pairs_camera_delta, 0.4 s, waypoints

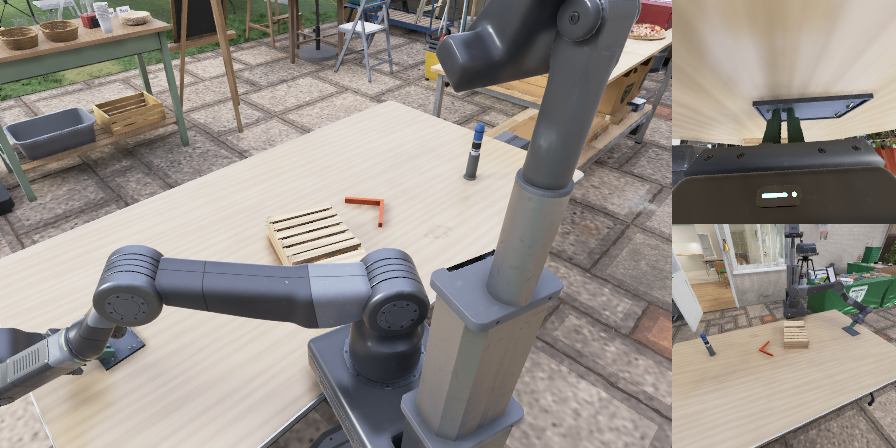R -531 293 1043, 47 24 85, -75 -40 53, 8. Base. Camera 1645, 0 -79 -61

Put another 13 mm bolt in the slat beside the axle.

position x=-1 y=-4 z=-2 grip=-8 | base forward=+0 left=+0 turn_left=+0.0
